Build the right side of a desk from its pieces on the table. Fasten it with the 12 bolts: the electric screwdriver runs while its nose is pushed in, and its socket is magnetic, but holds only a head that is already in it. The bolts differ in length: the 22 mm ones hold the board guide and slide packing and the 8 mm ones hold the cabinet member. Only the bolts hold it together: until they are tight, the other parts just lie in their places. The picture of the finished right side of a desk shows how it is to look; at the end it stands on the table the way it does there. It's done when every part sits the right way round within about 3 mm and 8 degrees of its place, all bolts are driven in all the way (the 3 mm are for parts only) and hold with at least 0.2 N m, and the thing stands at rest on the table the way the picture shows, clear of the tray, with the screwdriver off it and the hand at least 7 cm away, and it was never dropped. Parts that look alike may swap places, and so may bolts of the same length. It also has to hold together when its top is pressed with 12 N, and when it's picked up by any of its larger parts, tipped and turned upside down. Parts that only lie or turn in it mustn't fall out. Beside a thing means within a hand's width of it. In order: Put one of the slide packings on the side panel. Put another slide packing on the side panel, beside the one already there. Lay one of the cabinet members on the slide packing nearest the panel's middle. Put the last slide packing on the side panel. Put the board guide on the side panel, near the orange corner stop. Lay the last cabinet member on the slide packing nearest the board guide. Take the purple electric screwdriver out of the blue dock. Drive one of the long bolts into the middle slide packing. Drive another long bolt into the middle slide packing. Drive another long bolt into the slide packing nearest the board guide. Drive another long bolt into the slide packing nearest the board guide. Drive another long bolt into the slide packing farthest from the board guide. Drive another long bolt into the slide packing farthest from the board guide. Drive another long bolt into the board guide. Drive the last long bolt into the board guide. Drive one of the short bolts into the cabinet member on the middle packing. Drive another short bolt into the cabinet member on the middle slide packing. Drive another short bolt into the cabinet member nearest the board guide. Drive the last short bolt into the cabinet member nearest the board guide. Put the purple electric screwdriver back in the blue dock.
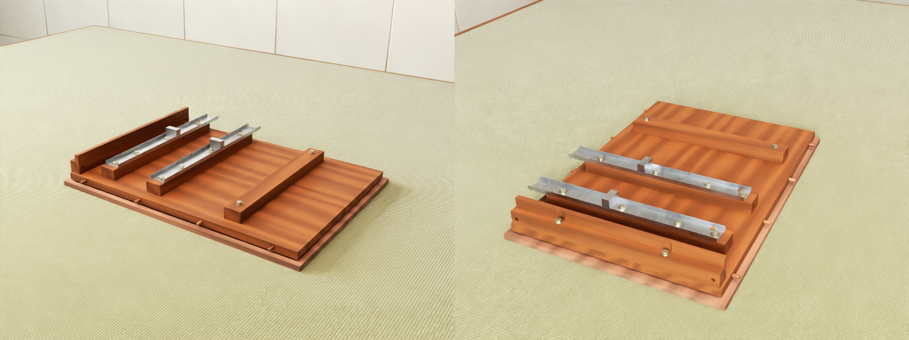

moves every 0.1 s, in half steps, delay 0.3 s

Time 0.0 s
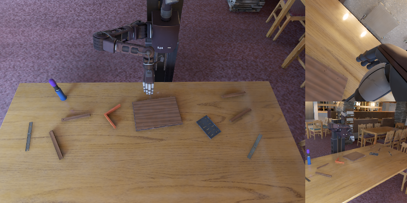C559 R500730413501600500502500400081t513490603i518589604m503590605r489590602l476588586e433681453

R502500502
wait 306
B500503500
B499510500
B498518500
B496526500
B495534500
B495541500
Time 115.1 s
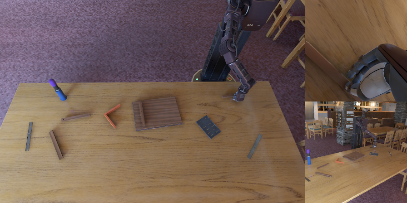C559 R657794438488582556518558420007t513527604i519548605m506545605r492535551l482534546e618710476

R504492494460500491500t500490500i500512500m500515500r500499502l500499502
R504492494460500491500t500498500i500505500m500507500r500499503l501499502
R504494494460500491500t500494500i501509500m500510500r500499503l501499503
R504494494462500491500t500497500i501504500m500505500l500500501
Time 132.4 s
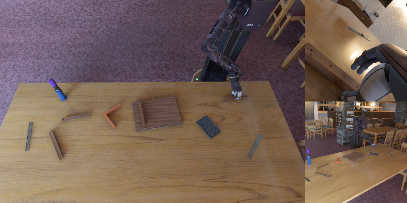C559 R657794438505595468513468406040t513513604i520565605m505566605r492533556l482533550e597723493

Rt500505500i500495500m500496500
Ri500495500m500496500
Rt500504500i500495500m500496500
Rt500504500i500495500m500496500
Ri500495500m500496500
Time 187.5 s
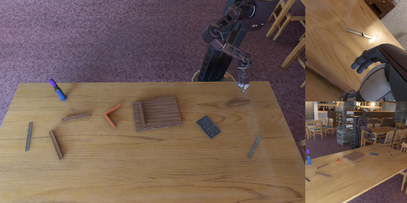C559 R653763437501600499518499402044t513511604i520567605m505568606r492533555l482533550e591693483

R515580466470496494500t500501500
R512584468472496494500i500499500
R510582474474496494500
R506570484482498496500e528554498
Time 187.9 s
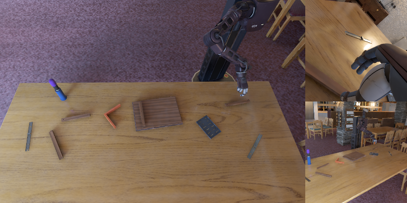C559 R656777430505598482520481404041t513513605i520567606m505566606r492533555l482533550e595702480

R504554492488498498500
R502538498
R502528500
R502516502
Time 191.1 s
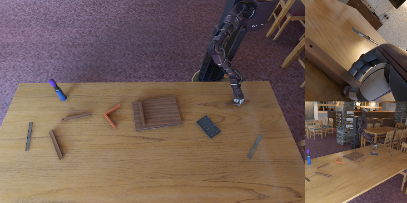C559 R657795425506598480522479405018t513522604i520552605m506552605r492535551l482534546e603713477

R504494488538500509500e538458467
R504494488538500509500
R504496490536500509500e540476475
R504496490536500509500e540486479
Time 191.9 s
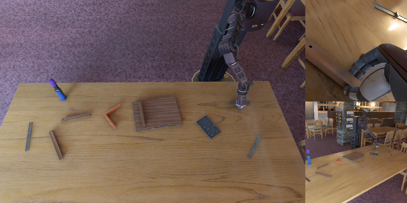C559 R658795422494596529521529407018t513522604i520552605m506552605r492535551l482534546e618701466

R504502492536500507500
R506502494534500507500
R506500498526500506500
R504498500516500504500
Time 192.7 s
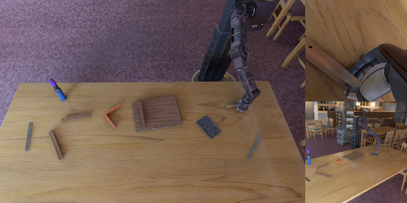C559 R659795420488577562517563425018t513522604i520552605m506552605r492535551l482534546e636712464

hold
R500500502498500500500t500502500i500499500m500499500
R500498500492500498500t500501500m500499500
R500496498482500496500t500499500i500502500m500502500
R502494496472500494500t500499500
R504492494466500493500i500501500m500501500
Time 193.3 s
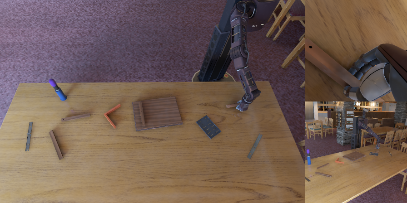C559 R659795420487578561517563424018t513521604i520552606m506552605r492535551l482534546e635711464

R504492496462500493500t500497500i500506500m500506500r500500501l500500501
R502492496460500493500t500496500i500508500m500508500r500500502
R502492496460498491500t500497500i500506500r500499502l500500501e454482511
R504494496460498491500t500496500i500505500m500505500r500499503l500499503
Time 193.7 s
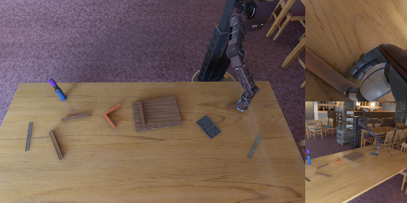C559 R659794418490588546519547414021t513520604i520554606m506554605r492535551l482534546e625705464

R504494496460500491500
R504494496462500491500t500495500i500505500m500505500
R502492494468500492500
R502490498478500494500t500497500i500504500m500504500
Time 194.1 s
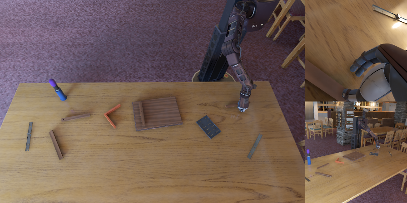C559 R659793416495598520522521405034t512516604i520562606m506562605r492534554l482533549e617703467

R500492508488500498500i500502500
R498496518
R496506522498500500500
R496514518
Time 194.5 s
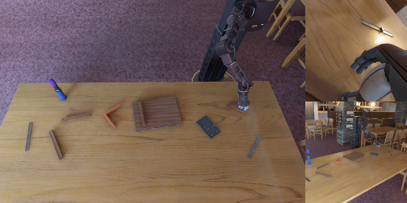C559 R660792415500600502523502403043t512512604i520567606m506567605r492534555l482533550e612706470

R498516508
R502514496
R504510488
R504508484
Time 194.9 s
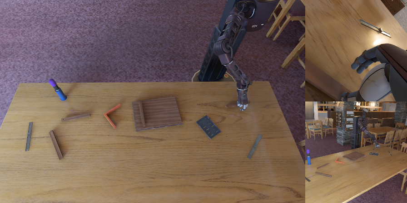C559 R659793418501600500523500403044t512511604i520568606m506568605r492534555l482533550e610708471

R504504480t501506501
R504504480t501509501
R504506480t502511501
R504504480t501515500
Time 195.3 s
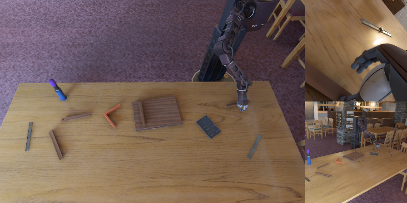C559 R660793416501600501523501403051t512504604i520568606m506568605r492534555l482533550e612708470

R506500482t502518500
R504492486t502519500
R502478494t502513499
R498458508t501506499e480470504
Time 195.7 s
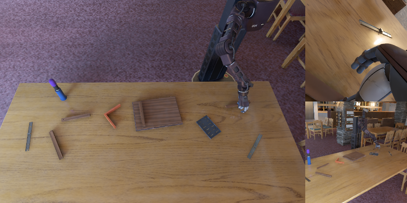C559 R660793413500600501523501403051t512504605i520568606m506568605r492534555l482533550e614707469

R490438532t499495500
R485428552t499491501
R479422566t499491501
R477420570t499495500
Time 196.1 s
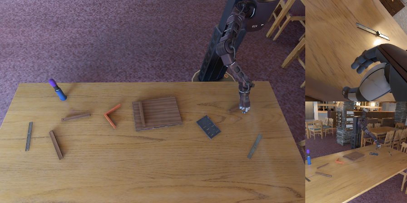C559 R660786414500600500523500403035t514520604i520568606m506568605r492534555l482533550e610703470

R479422568e439456541
R481430562
R485444552
R489460538
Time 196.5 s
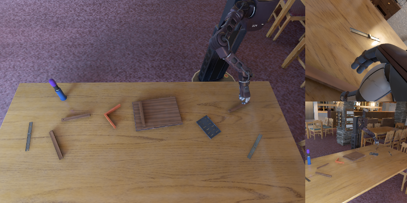C559 R655771426501600499523499403044t513511605i520568606m506568605r492534555l482533550e597695477

R494478520
R500492508
hold
hold
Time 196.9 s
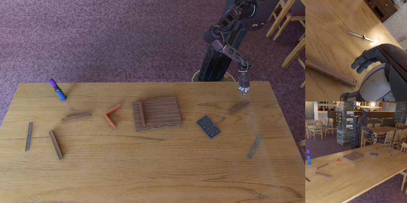C559 R653762434500600500523500403044t512511604i520568606m506568605r492534555l482533550e591691483

hold
hold
hold
hold
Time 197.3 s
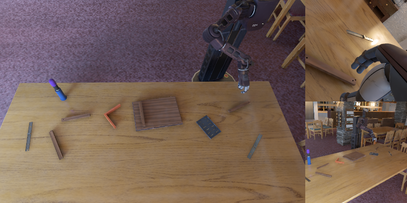C559 R653762434500600500523500403044t512511604i520568606m506568605r492534555l482533550e591691483

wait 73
R502506502
R502522502e498522502
R500540502e498542502
R500552500e496556502
R500558500e498562502
R502558502e498560502
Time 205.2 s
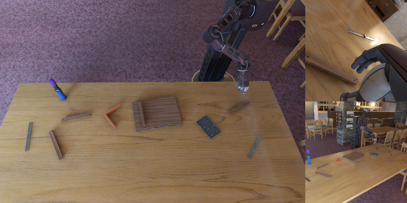C559 R653767434500600500523500403044t512511604i520568606m506568605r492534555l482533550e591695483

R502550502e498552500
R502534502
hold
hold
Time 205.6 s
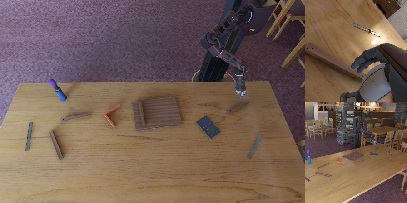C559 R652778434500600500523500403044t512511604i520568606m506568605r492534555l482533550e591706483

hold
hold
hold
hold
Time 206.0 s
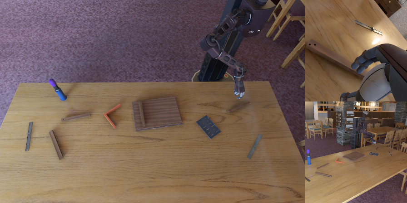C559 R652780434500600500523500403044t512511604i520568606m506568605r492534555l482533550e591707483

hold
hold
hold
Re496510504
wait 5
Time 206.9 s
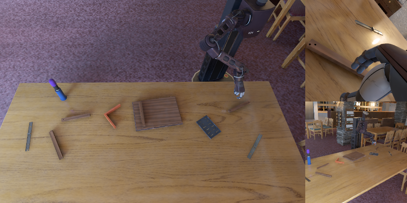C559 R652780434500600500523500403044t512511604i520568606m506568605r492534555l482533550e590709483

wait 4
R500494500500498500500
R498484500500494500500
R494464500500488500500
R490444500500480500500
R488432500500476500500
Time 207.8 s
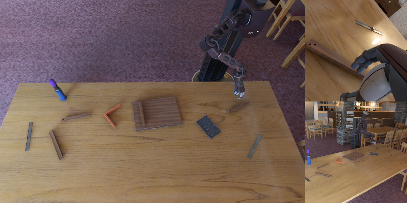C559 R652779434500600500523500403044t512511604i520568606m506568605r492534555l482533550e590708484

R488434500500476500500
R492446500500480498500
R494464498502486500500
R498480498502492500500
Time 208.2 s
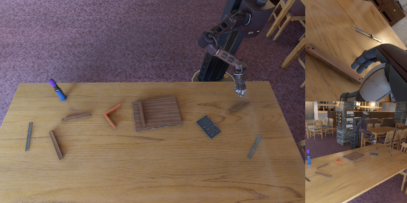C559 R650769434500600500536500407044t512511604i520568606m506568605r492534555l482533550e585704489

hold
hold
hold
hold
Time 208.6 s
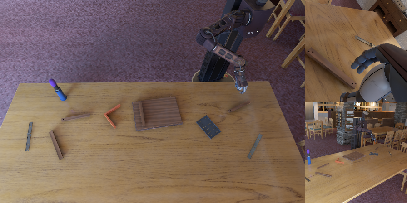C559 R649762433501600501544501410044t512511604i520568606m506568605r492534555l482533550e584702491

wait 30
R502502500498500500500
R506510496496500498500
R510522490492500496500t500501500i500499500m499499500
R518536480486502494500
R524552472482502492500m500499500
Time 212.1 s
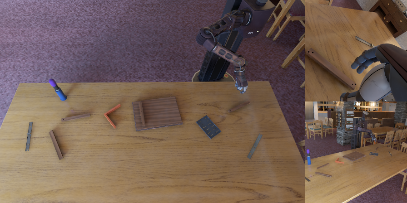C559 R649763433501600500544500410044t512511604i520568606m506568605r492534555l482533550e584702491

R529568462476500490500t500501500
R533578457472500488500t500501500i500499500m500499500
R533582459472500486500e534564473
R531578466476500488500
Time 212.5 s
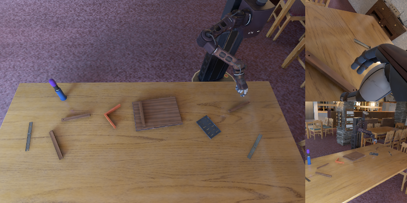C559 R653771428505599491543490410043t513512604i520567606m505567605r492534555l482533550e587707487

R524568476482500490500
R514556486488500494500
R506540494
R502528500
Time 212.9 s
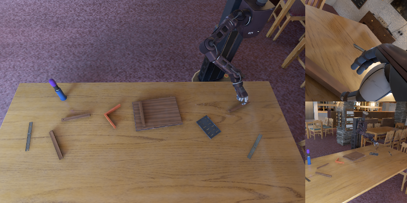C559 R659786420513596475542472414041t513512604i520566606m505566605r492534555l482533550e593720483

R502516502
R500508502
hold
hold
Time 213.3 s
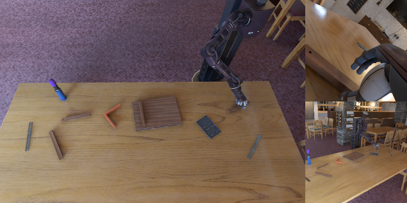C559 R660794419514595472541468415041t513512604i520566606m505566605r492534555l482533550e595725483

Rt500502500i500497500m500497500
Rt500505500i500494500m500495500
Rm500495500
Rt500504500i500494500m500495500
Rt500504500i500494500m500495500
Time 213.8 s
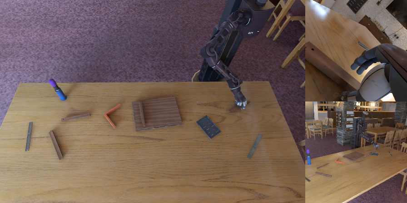C559 R660794419514595472541468415038t513514604i520564606m505564605r492534555l482533550e595725483

Rt500504500i500494500m500495500
Rt500504500i500494500m500495500
Rt500504500i500494500m500495500
Rt500504500m500495500
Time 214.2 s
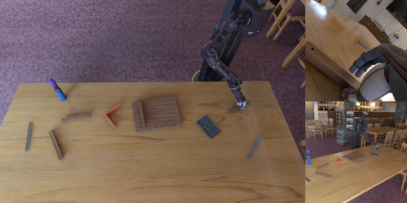C559 R660794419514595471541468415025t513519604i520556606m505558605r492534555l482533550e595725483

Rt500505500i500499499m500495500
Rt500501500i499496499m500499500
Rt500505499i499494499m500498499r500500499l501500499
Ri499495499m500497498r500500498l501500498
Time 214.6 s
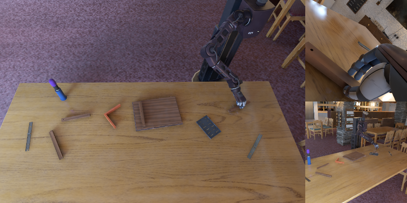C559 R660794419514595471541468415017t513523605i520552606m505552606r492534555l482533550e595725483

Rt500505499i500495499m500496499
Rr500500498l500500498
Rm500497499
Ri499496499r499501498
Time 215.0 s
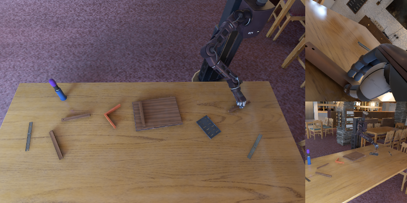C559 R660794419515595471541468415013t513525605i520549606m505552606r492534554l483533548e595725483

Rl500501499
hold
R502500500504500502500
R502500498508500504500
R504500496516500508500
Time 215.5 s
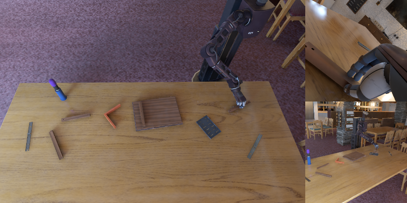C559 R660794419515595471541468415013t513525605i520549606m505551606r491534551l482534546e595725483

R506500494526500514500
R506500490534498515500e539442453
R506500490536498517500
R506500490534500517500
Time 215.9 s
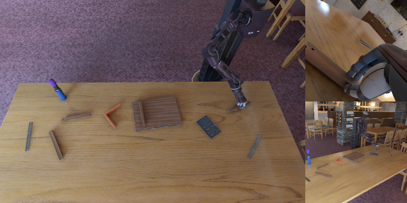C559 R660794418510598481542478412013t513525605i520549606m505551605r491534551l482534546e598721479

R506500490534502517500e557452461
R504500490534500517500e557466465
R504500490534500517500e552484473
R506498490532500516500
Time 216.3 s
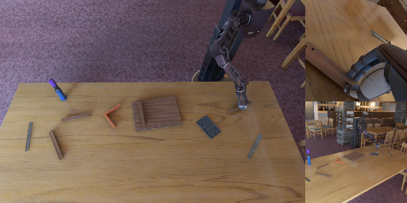C559 R661794416497600507544508410013t513525605i520548606m505551605r491534551l482534546e608709470

R506498490534500517500i500498499e548518481
R508500492534500517500
R508500494534500515500
R508500494534500515500
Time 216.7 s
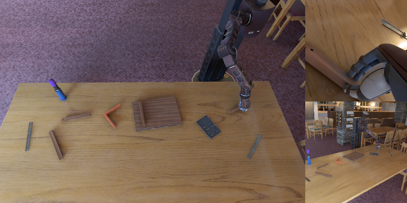C559 R661794415487596526542529414013t513524605i520548606m505551605r491534551l482534546e618708465

R508500492534500515500
R506500494530500516500
R506500496522500512500
R504500500514500508500
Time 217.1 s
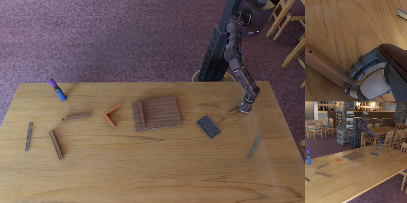C559 R662794414478585548537553424013t512524605i520548605m505551606r491534551l482534546e631714462

hold
R500498502
hold
Rt501505498
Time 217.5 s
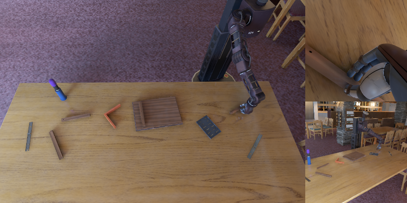C559 R662794414473577558534564431013t512525605i520548605m505551606r491534551l482534546e642719462

hold
R500498500498500500500t501503499m500499499
R502496498492500496500t500500501i500499500m500499500
R502496498484500492500t500497501i500502500m500502500
